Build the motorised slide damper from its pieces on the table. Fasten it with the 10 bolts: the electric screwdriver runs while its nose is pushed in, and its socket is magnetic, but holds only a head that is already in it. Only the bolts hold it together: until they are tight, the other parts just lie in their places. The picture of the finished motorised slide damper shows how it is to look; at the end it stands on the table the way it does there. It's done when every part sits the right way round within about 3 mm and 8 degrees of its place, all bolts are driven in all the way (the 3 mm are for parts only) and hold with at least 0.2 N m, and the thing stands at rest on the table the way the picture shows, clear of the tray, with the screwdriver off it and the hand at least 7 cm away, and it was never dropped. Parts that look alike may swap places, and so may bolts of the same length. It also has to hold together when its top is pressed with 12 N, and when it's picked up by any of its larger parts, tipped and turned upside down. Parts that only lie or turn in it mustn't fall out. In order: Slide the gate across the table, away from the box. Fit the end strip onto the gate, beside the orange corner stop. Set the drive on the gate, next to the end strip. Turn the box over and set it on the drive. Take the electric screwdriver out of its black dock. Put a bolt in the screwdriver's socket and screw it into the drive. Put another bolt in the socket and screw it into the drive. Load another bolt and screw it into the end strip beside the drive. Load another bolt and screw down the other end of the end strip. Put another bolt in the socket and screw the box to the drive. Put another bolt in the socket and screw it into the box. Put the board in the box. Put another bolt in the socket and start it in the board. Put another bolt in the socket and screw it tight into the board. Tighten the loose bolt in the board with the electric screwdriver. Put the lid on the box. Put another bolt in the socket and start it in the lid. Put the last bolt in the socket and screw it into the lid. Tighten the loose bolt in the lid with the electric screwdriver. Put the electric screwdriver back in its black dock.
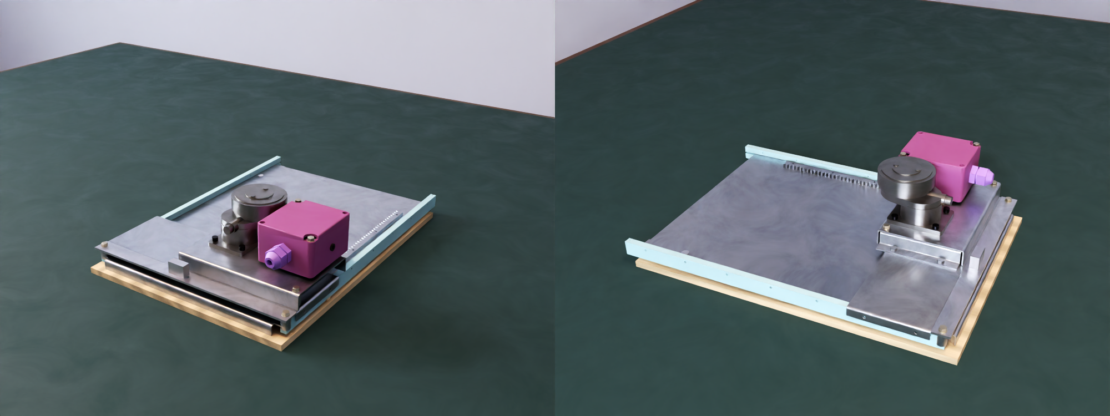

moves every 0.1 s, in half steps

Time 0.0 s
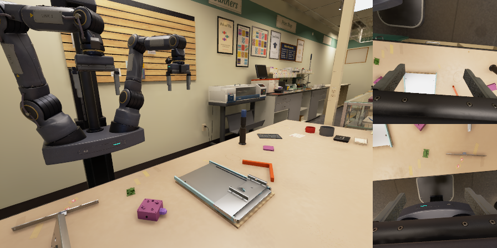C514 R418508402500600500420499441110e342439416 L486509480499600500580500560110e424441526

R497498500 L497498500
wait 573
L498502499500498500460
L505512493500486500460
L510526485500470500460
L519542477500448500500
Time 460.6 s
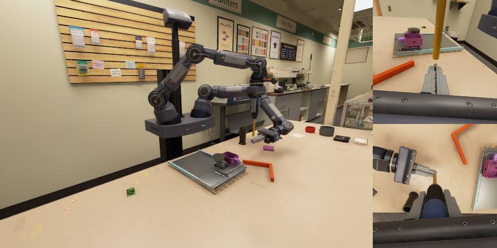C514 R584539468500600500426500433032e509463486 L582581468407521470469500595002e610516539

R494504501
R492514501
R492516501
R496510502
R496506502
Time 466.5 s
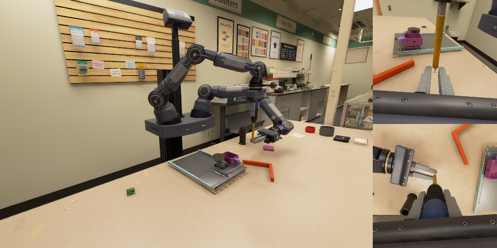C514 R583544468500600500426500433032e509463485 L582581468407522470469499595013e610516539

hold
hold
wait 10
R496492499
R496484499
R492476494 L500498503500502497500
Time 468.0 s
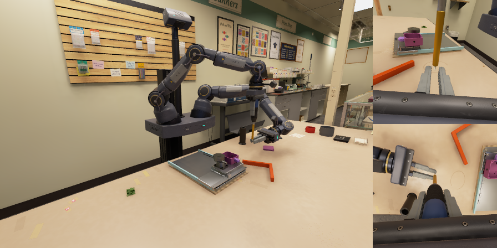C514 R583543468500600500426500433032e509463485 L582581468407522470469500595013e610516539

R484478484 L507500505499508492500
R470482469 L516502509497514483500
R458488455 L524506515497522473500
R451490448 L529508521497528466500
R447490443 L532508520498532462500
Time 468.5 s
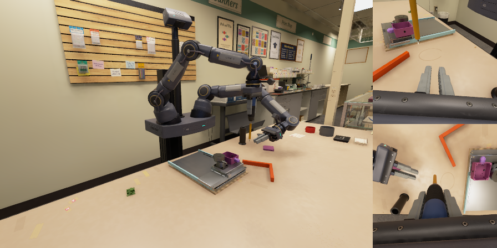C514 R574540458500600500426500433032e503459481 L589583472410541486487506599013e608513535

R445490443 L535508520496532460500
R444490445 L536508521496532460500
R444492445 L540506523497534459496
R447494443 L541506522497534459500
R452498443 L539508521496534460500
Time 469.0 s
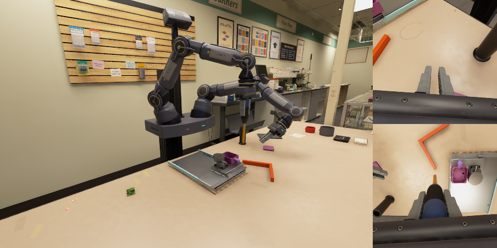C514 R561538443500600500426500433032e493456475 L599585477429570508520508598013e603504529

R451502441 L543508523496534460505
R447504440 L541506525495536462500
R450502440 L542506527493542465500
R452498443 L542506530490546469500
R450498442 L547506534488552472500
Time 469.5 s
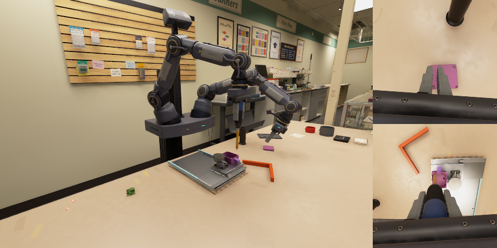C514 R548540427500600500426500433032e486456468 L611587484461589523556503583008e599494527

R448496446 L548504537486556478500
R446494444 L550500540486564482500
R447496443 L552500544485568487500
R449500441 L552502547484572488500
R449508441 L550506550484574491500
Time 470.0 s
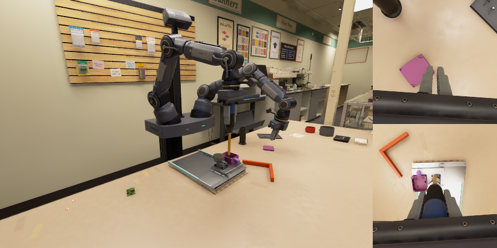C514 R535540411500600500426500433032e480457463 L625589495488596525593502536008e599485533

R449514441 L546504555483574493500
R449518444 L540502558483574496500
R450520447 L537500561484578498500e516480573
R450522450 L532500565484580501500
R453524452 L527500569487580505500
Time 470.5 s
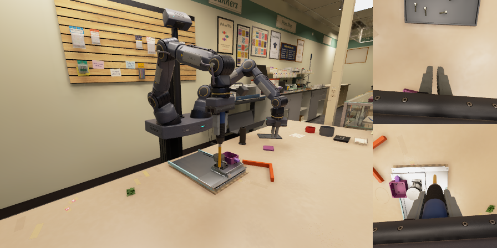C514 R522546397500600500426500433032e476462456 L635590511502599513594502467008e603478550

R458522453 L520500571488580506500
R466520461 L513504571488580506500
R475516473 L509504577489582509500
R484514484 L504504587490584510500
R491510496 L502506583493578510500
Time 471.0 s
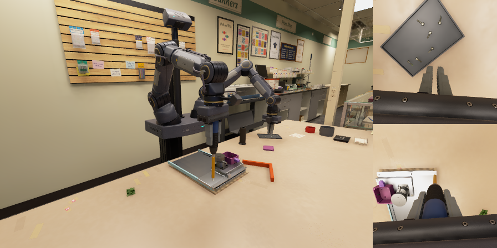C514 R515551389500600500426500433032e474467451 L638591531499600502548502412008e605477573

R496504499 L501512567494566508500
L501518550495550507500
L500524527498528503500
L500524510
L500512500500502500500
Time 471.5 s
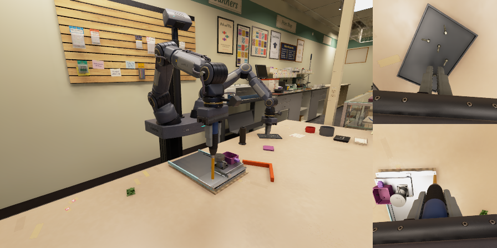C514 R515552389500600500426500433032e474467450 L639596539495600500519500402008e607481583

L499502502
hold
hold
hold
hold
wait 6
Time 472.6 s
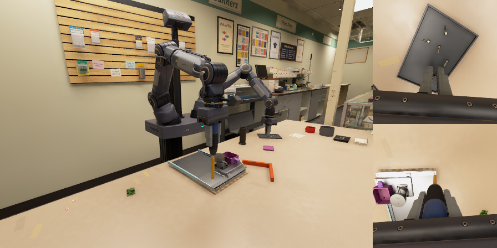C514 R515552389500600500426500433032e474467450 L639596539495600500519501402008e607481583

hold
hold
hold
hold
hold
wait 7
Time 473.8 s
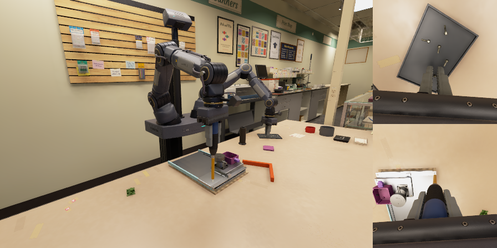C514 R515552389500600500426500433032e474467450 L639596539495600500519501402008e607481583

hold
hold
hold
hold
hold
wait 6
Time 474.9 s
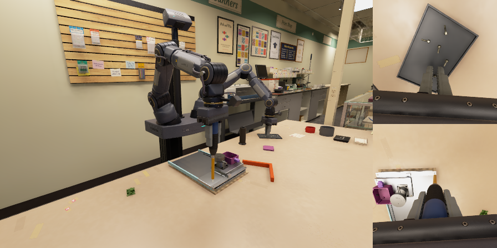C514 R515552389500600500426500433032e474467450 L639596539495600500519501402008e607481583

hold
hold
hold
hold
hold
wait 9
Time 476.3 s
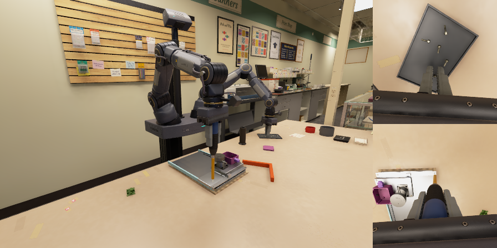C514 R515552389500600500426500433032e474467450 L639596539495600500519501402008e607481583

hold
hold
hold
hold
hold
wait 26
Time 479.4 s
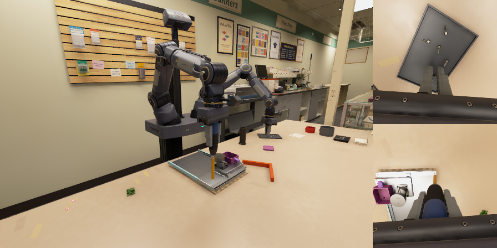C514 R515552389500600500426500433032e474467450 L639596539495600500519501402008e607481583

hold
hold
hold
hold
hold
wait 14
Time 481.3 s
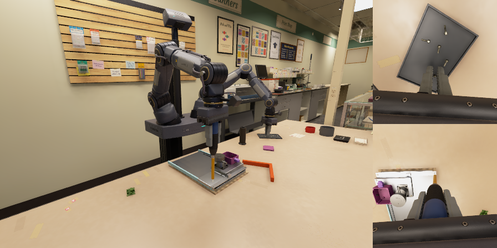C514 R515552389500600500426500433032e474467450 L639596539495600500519501402008e607481583

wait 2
R499498502
R499508502
R499520502
R497522500
R497514500
